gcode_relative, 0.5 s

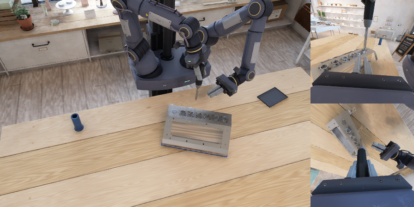R 438 7 326, 27 25 -93, -67 74 0, 28. L 418 87 164, 25 -95 -16, -97 -26 1, 7. Base. Camera 1204 -411 1092, -64 17 -75, 27 96 -1

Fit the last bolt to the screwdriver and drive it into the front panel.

T1 G91 G1 X4.0 Y-71.5 Z-27.4 A-0.1 B-0.4 C-21.0 S0.0
T2 G91 G1 X-8.8 Y80.6 Z21.2 A0.0 B0.0 C0.0 S8.6
